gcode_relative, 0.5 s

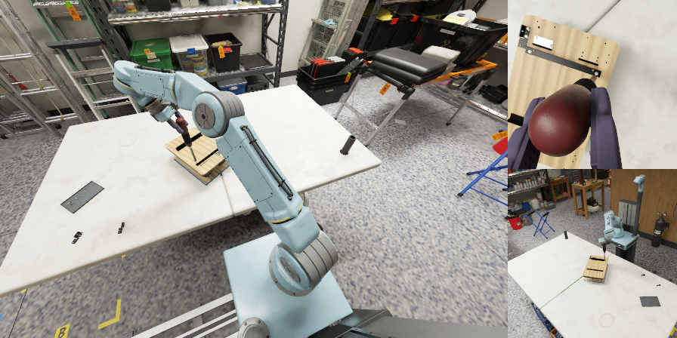R 578 244 310, -24 -41 -88, -86 50 1, 34. Base. Camera 11 159 708, 59 -21 -78, -34 -94 0

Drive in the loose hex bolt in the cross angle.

G91 G1 X-5.7 Y-0.6 Z-6.3 A-0.6 B0.3 C0.1 S25.5
